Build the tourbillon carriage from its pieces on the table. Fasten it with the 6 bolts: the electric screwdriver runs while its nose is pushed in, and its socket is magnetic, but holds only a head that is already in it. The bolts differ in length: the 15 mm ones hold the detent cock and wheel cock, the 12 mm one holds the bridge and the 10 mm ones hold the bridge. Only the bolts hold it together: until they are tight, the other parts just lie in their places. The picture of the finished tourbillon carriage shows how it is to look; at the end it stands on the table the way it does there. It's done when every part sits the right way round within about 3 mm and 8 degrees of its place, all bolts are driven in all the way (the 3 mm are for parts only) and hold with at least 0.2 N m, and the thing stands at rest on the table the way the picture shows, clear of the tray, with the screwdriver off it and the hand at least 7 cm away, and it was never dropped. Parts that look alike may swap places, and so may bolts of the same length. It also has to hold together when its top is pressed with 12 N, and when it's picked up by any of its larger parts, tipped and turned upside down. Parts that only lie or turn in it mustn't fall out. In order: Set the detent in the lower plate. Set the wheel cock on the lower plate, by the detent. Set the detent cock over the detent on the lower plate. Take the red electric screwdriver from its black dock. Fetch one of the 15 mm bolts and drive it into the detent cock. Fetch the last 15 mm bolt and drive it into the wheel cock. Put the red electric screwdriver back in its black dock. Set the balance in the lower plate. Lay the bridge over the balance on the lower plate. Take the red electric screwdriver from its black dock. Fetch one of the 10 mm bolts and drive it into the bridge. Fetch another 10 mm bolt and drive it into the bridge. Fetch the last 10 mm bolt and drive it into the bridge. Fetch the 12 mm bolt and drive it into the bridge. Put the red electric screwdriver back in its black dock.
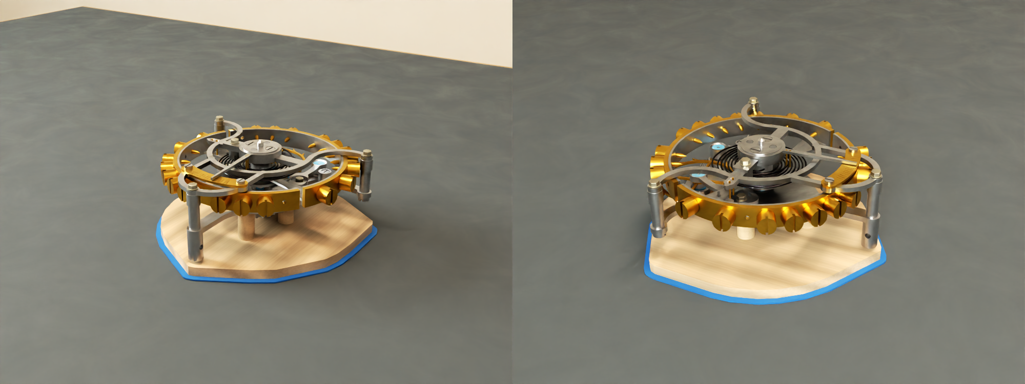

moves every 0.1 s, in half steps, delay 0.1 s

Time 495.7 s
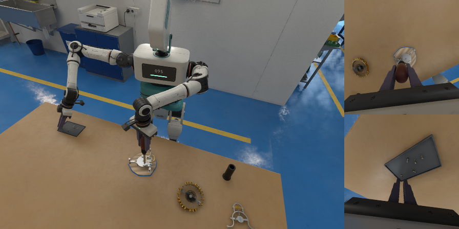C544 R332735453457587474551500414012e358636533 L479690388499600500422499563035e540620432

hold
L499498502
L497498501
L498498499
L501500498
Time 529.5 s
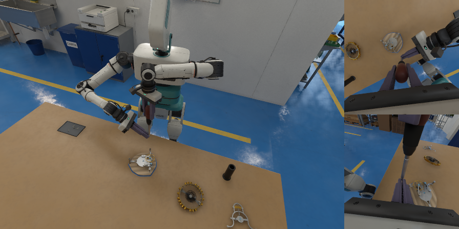C544 R481713424577561482478500402002e375680488 L482672424500600500422500563035e556604437

L501500503
R500498500
L499498502500498500500
L497498501501496498500
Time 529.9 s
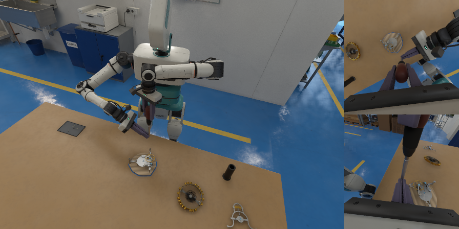C544 R481712424577561483478500402002e375680488 L482672424500600500422500563035e556604437

L498498499501494498500
L501498498500494500500
L503498499502502501500
L502500501500510500500
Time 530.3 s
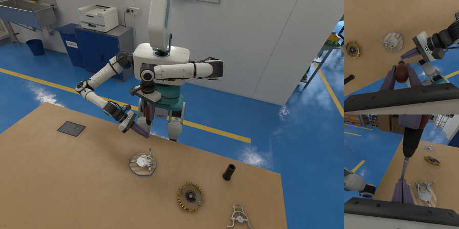C544 R481712424577561482478500402002e375680488 L482672424500600500420500560035e556604437

L501500503500512500500
L499500502500508500500
L500500500500500500500
L500500500500494500500
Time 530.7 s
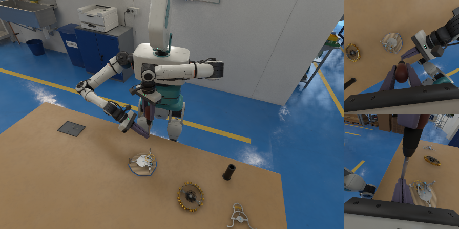C544 R481713424577561482478500402002e375680488 L482673424500600500424500565035e556604437

L500500500500494500500
hold
hold
hold
hold
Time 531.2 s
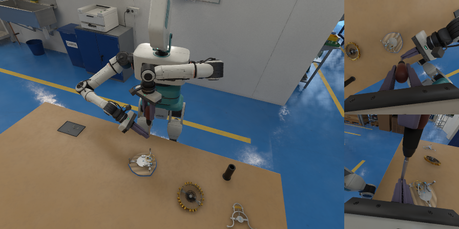C544 R481713424577561482478500402002e375680488 L482673424500600500422500563035e556604437

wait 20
R500500500500500500515
R500500500500500500510
hold
hold
hold
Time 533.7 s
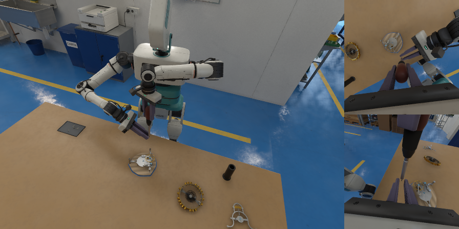C544 R481712424577561482478500402017e375680487 L482673424500600500422500563035e556604437

hold
R496498502
R481490505
R463480507501500506500
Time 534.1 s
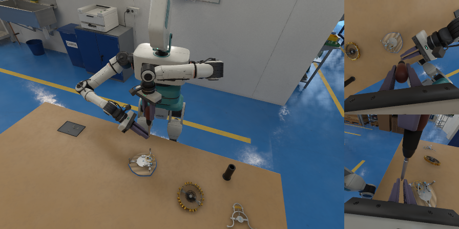C544 R479712424577561482478500402012e374679489 L482673424500600500422500563035e556604437

R439478507504500517500
R420482505507500528500 L499498497
R406488503509500536500 L494500480
R399494504510500541500 L486502458
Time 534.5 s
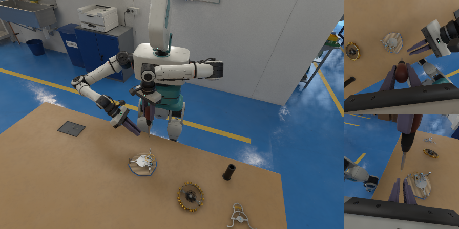C544 R462708426564575485478500403012e368670490 L481673422500600500422500563035e555605437

R397498503512498542500 L479508438
R396498502512498542500 L479516428
R394498501510500544500 L479530431
R394498501509500543500 L483542443
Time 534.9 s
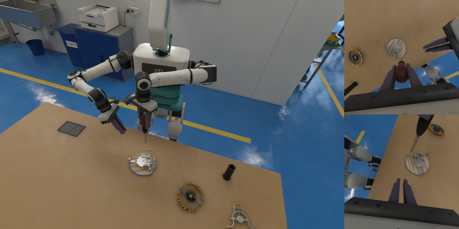C544 R439707426537592492478500402012e367661487 L477677407500600501422500563035e546611434

R398498501510500541500 L489548465
R404498500509500539500 L494546482
R416496500507500535500 L499534494
R427496500507500528500 L500520500
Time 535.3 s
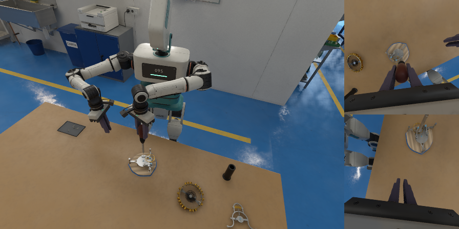C544 R421706426513599497478500402012e367658486 L475686402500600500422500563035e544615432

R443496500505500519500 L500510500
R458498500503500514500 L500506500
R478498501 L500504500
L500502500e499494502
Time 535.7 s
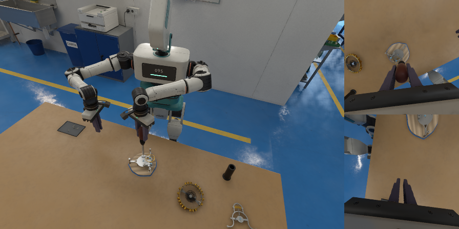C544 R409706426500600500478500402012e366655485 L475689402500600500422500563035e544617432

R500500500 L500500500
hold
hold
hold
hold
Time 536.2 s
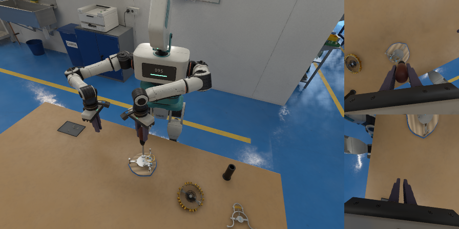C544 R409706426500600500478500402012e366655485 L475689402500600500422500563035e544616432

hold
hold
hold
hold
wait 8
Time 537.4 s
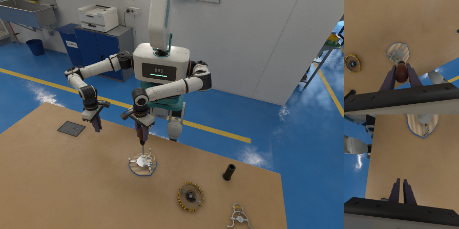C544 R409706426500600500478500402012e366655485 L475689402500600500422500563035e544616432

hold
hold
hold
hold
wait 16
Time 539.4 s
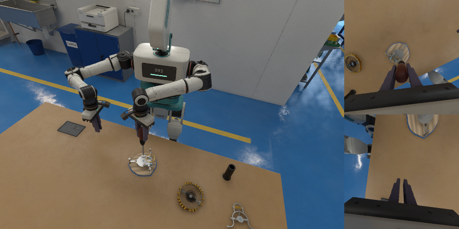C544 R409706426500600500478500402012e366655485 L475689402500600500422500563035e544616432

hold
hold
hold
hold
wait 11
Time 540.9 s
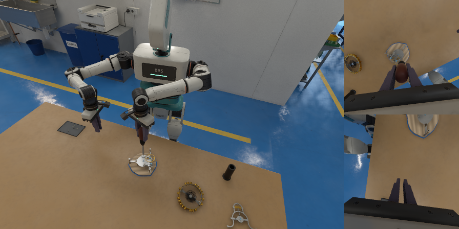C544 R409706426500600500478500402012e366655485 L475689402500600500422500563035e544616432

hold
hold
hold
hold
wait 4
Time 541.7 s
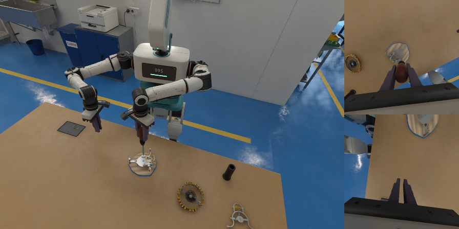C544 R409706426500600500478500402012e366655485 L475689402500600500422500563035e544616432

L500500500
L502506501
L502508501
hold
L500500500
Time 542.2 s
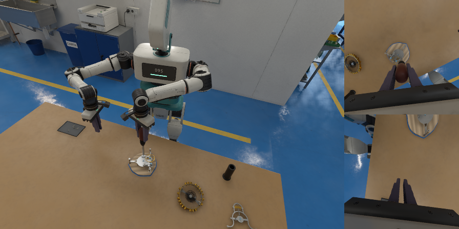C544 R409706426500600500478500402012e366655485 L475691402500600500422500563035e544617432

L499500502
hold
L497500501
hold
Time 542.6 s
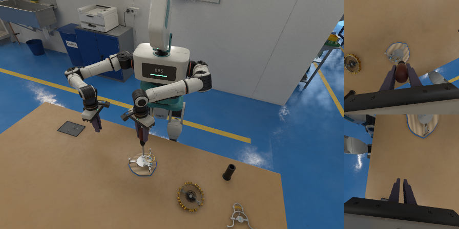C544 R409706426500600500478500402012e366655485 L475691402500600500422500563035e544617432

hold
L501498498
L503498499
L502500501
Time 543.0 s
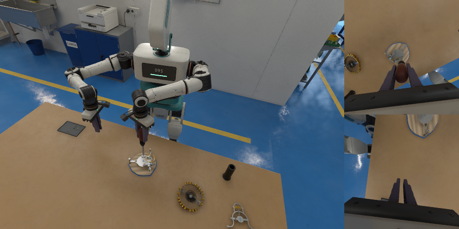C544 R409706426500600500478500402012e367655485 L475691402500600500422500563035e544617432

hold
L499502502
L500504500
L500504500
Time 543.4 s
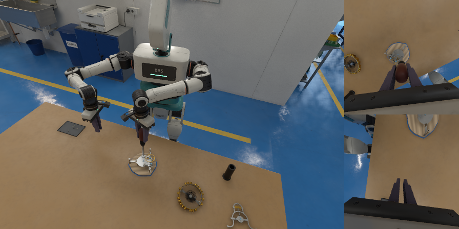C544 R409706426500600500478500402012e366655485 L475692402500600500422500563035e544618432

L500502500
L500502500
L500504500
L500504500
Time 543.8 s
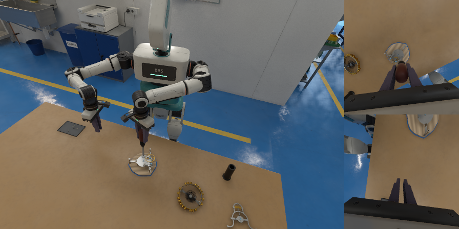C544 R409706426500600500478500402012e366655485 L475693402500600500422500563035e544618431

hold
hold
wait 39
L500504500
L500506500
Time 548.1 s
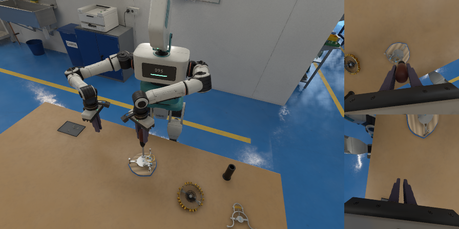C544 R409706426500600500478500402012e366655485 L475693402500600500422500563035e544618431

L500508500
L500510500
hold
L500510500
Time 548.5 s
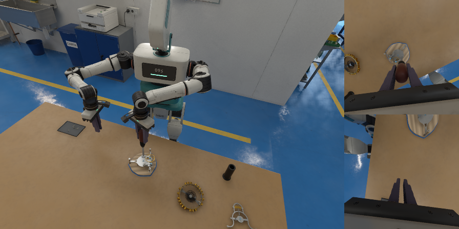C544 R409706426500600500478500402012e366655485 L475694402500600500422500563035e544619431

hold
hold
hold
hold
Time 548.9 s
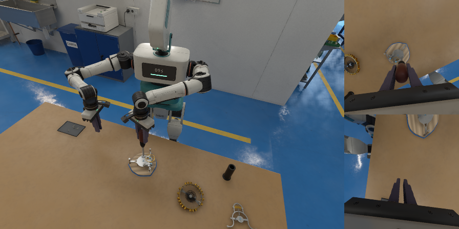C544 R409706426500600500478500402012e367655485 L475694402500600500422500563035e544619431

L500508500
Le502516497
Re497494501 L500510500
hold
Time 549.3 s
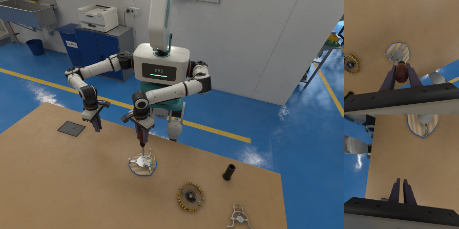C544 R409706426500600500478500402012e366655485 L475694402500600500422500563035e544620431

hold
L500510500
hold
L500510500
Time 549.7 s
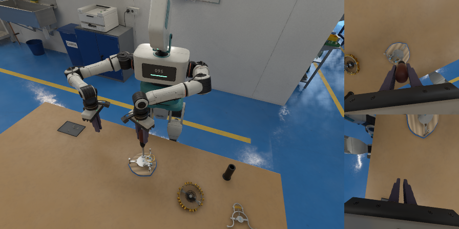C544 R409706426500600500478500402012e366654485 L475694402500600500422500563035e544620431

L500510500
hold
L500512500
hold
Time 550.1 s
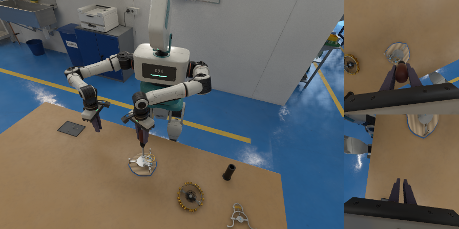C544 R409706426500600500478500402012e366654485 L475695402500600499422500563035e544621431

hold
hold
hold
hold
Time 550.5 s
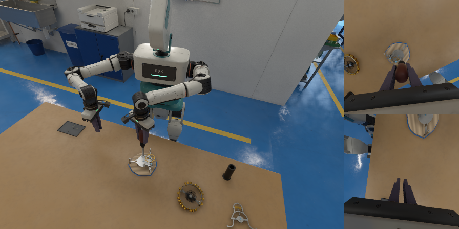C544 R409706426500600500478500402012e366654485 L475695402500600499422500563035e544621431

hold
hold
L500510500
hold
